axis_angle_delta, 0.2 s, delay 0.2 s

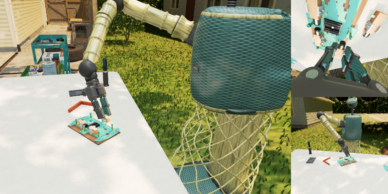R 662 -40 84, -23 39 -89, -85 -52 0, 25. Base. Camera 777 937 599, -29 -87 -40, -95 31 3

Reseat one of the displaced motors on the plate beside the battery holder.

position: -0.3 0.1 -2.2; rotation: -0.83 -0.55 0.10 4.4; gripper: 1.4
base: 0.0 0.0 0.0
